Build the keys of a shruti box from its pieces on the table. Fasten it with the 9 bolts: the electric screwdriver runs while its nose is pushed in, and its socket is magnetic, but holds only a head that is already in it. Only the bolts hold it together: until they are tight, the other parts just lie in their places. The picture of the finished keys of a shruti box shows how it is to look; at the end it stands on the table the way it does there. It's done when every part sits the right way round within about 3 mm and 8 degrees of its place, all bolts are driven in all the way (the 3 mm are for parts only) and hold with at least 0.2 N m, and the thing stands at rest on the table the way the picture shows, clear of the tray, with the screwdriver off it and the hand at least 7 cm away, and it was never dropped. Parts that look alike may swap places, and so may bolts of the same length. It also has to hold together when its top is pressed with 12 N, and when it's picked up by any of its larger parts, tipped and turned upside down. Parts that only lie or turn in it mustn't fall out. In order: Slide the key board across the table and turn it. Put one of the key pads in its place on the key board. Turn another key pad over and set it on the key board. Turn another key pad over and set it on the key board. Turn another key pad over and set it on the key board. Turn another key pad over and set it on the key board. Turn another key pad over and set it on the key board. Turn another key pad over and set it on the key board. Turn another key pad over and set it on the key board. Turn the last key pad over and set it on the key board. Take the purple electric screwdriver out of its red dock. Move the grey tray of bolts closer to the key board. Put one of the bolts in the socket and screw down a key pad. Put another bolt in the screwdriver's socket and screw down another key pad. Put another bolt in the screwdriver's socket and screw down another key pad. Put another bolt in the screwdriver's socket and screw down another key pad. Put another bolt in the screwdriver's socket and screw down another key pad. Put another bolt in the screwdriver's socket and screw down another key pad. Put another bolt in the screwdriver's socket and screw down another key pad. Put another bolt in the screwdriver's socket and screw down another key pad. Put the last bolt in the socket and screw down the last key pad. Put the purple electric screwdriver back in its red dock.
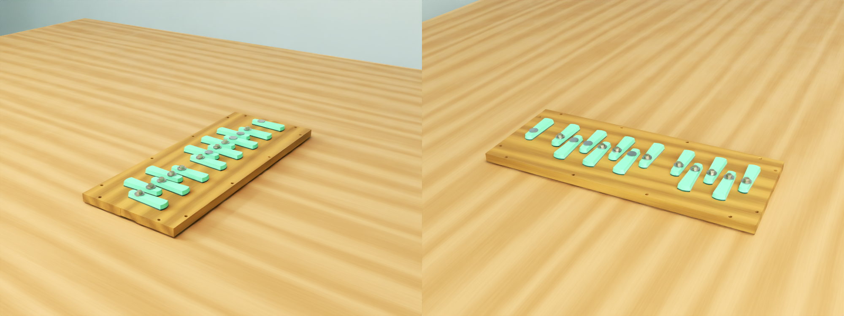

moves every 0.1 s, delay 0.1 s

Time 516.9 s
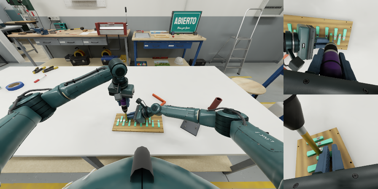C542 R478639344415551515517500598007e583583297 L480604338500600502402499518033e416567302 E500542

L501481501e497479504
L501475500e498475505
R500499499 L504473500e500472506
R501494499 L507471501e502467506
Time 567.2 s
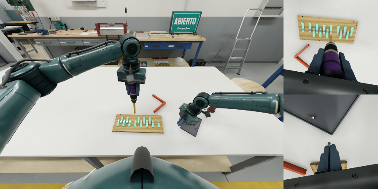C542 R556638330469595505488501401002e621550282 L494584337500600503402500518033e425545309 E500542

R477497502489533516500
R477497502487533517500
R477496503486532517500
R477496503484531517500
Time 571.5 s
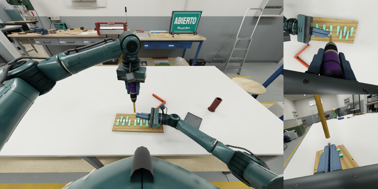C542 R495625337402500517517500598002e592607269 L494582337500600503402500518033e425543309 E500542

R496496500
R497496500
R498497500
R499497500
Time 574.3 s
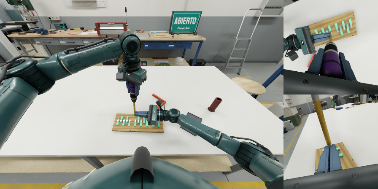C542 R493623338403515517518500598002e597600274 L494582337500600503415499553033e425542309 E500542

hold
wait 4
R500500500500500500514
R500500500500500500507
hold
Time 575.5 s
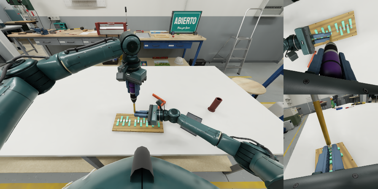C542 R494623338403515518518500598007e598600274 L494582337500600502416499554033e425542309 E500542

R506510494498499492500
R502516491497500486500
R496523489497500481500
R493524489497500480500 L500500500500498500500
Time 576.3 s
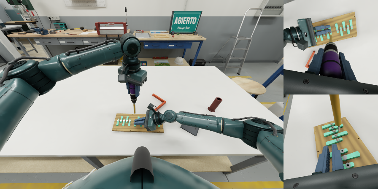C542 R493637331415551515517500599007e600582289 L494586337500600503411499545033e425545309 E500542

R497505500 L499524499500483499500
R498503500 L499522498500485500500
L499519500500488500500
L500514501500493500500
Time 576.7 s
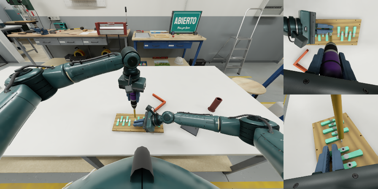C542 R492639331416551515517500599007e599583289 L494596337500600503402500522033e424550308 E500542

L500508501
L501504500
hold
hold
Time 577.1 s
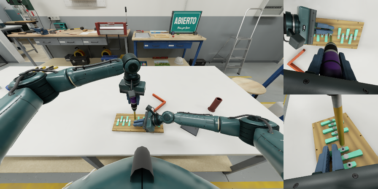C542 R492639331416551515517500599007e599583289 L494600337500600503402500518033e424552308 E500542

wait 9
L500500500
L501501500
L501502500
L501502500
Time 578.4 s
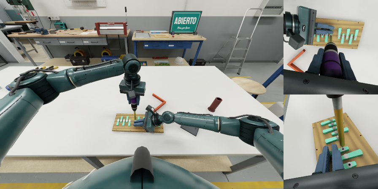C542 R492639331416551515517500599007e599583289 L494600337500600503402500518033e424552308 E500542

L500502500
hold
L499500501
L499500501
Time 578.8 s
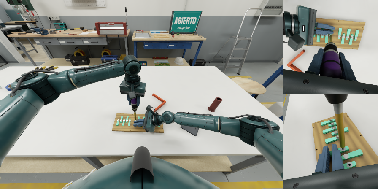C542 R492639331416551515517500599007e599583289 L494601337500600503402500518033e424553308 E500542

L499500500
L499500499
L500500498
L501501499
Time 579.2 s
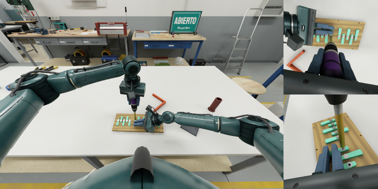C542 R492639331416551515517500599007e599583289 L494602337500600503402500518033e424553308 E500542

hold
L500500501
L500500500
L500501500
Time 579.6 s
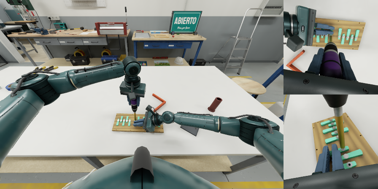C542 R492639331416551515517500599007e599583289 L494602337500600503402500518033e424553308 E500542

hold
L500500500
L500500500
L500501500
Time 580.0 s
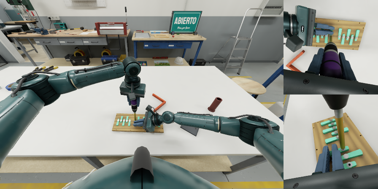C542 R492639331416551515517500599007e599583289 L494603337500600503402500518033e424554308 E500542

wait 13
L500499500
hold
L500500500
hold
hold
hold
hold
hold
hold
hold
hold
Le519568489
hold
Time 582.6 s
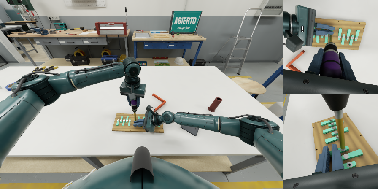C542 R492639331416552515517500599007e599583289 L495603337499600503402499519032e426562307 E500542

hold
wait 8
L500501500
L500503500
L500504500
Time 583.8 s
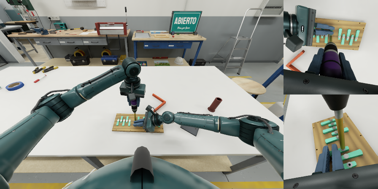C542 R492639331416551515517500599007e599583289 L494603337500600503402500518033e429571305 E500542

hold
L499504500
hold
L500504500
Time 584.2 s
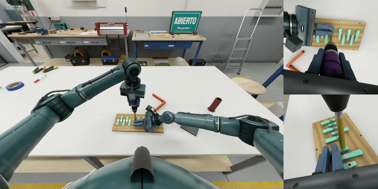C542 R492640331416551515517500599007e599583289 L494604337500600503402500518033e429571305 E500542

L500504500
hold
L499504500
L499505500
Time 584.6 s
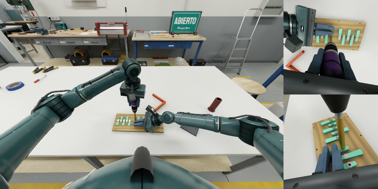C542 R492640331416551515517500599007e599583289 L494604337500600503402500518033e429571305 E500542

hold
hold
hold
hold
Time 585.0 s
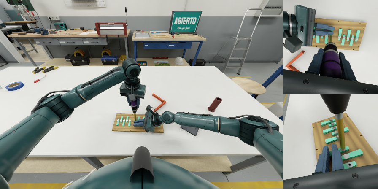C542 R492639331416551515517500599007e599583289 L494604337500600503402500518033e428571305 E500542

L500505501
hold
hold
hold
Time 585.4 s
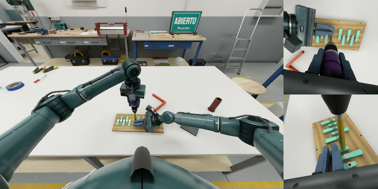C542 R492640331416552515517500599007e599583289 L494604338500600503402500518033e429571305 E500542

hold
hold
hold
L499505500
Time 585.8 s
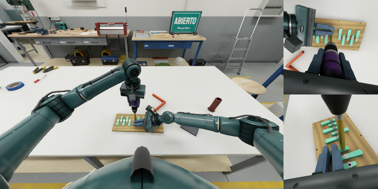C542 R492639331416552515517500599007e599583289 L494604337500600503402500518033e429571305 E500542

hold
hold
hold
hold
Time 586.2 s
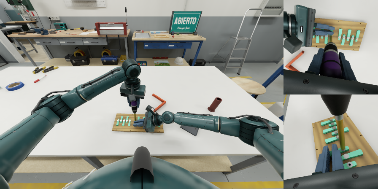C542 R492639331416552515517500599007e599583289 L494605337500600503402500518033e429572305 E500542

hold
L500505500
hold
hold
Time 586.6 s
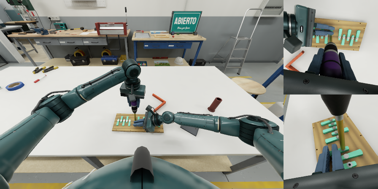C542 R492639331416552515517500599007e599583289 L494605337500600503402500518033e429572305 E500542

hold
hold
hold
hold
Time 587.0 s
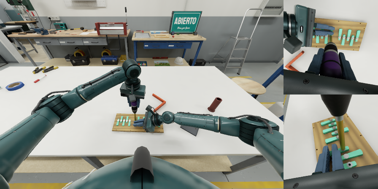C542 R492639331416552515517500599007e599583289 L494605337500600503402500518033e429572305 E500542

L499505500
hold
hold
hold
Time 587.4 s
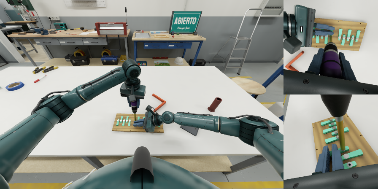C542 R492639331416552515517500599007e599583289 L494605337500600503402500518033e429572305 E500542

hold
hold
L500505500
hold
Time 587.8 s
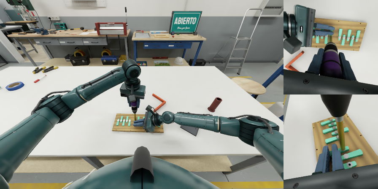C542 R492639331416552515517500599007e599583289 L494605337500600503402500518033e429572305 E500542

hold
hold
hold
hold
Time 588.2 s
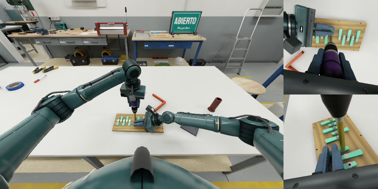C542 R492639331416552515517500599007e599583289 L494605337500600503402500518033e429572305 E500542

L499505500
hold
hold
hold
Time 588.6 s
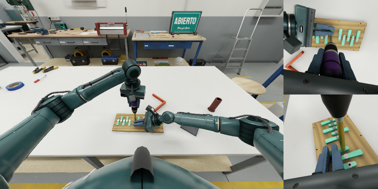C542 R492639331416552515517500599007e599583289 L494605337500600503402500518033e428572305 E500542

hold
Le521540487
hold
hold
L499505501
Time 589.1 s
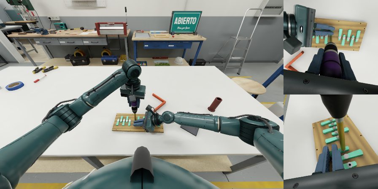C542 R492639331416551515517500599007e599583290 L494605337500600503402500518033e434581302 E500542

hold
hold
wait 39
R500501500 L499504500
R500502500 L499502500e496496501
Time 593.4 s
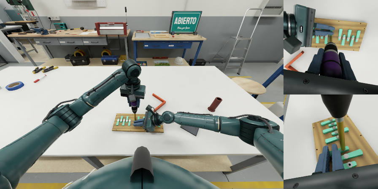C542 R492639331416552515517500599007e599583290 L494605338500600503402500518033e434581302 E500542

L499500500
L500498500e496492503
L500494500
L500489500e496488505
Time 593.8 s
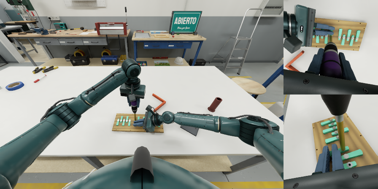C542 R492639331415551515517500599007e599583289 L494604337500600503402500518033e433578303 E500542

L501480500e497481507
L503475500e498477509
R500499500 L507473500e501472510
R500495500 L512472500e504468511
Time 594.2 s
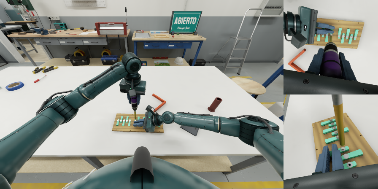C542 R492639331416551515517500599007e599583289 L495594337500600502402499518033e432568307 E500542

R504488501502499498500 L516472500e507465510
R511484502504497496503 L516474500e508466508
R523487505509493492500 L513479500e506472505
R536494506514488487500 L508487500
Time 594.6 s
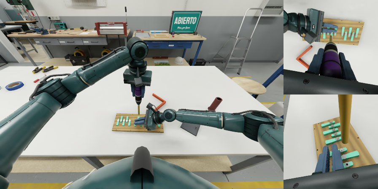C542 R497633332419556514511491599010e604575291 L502583337500600503402499518033e436553310 E500542

R546498507517484483500 L504493500e502491501
R550501507517482482500
R552502507517481482500e517480492
R553502508516479482500
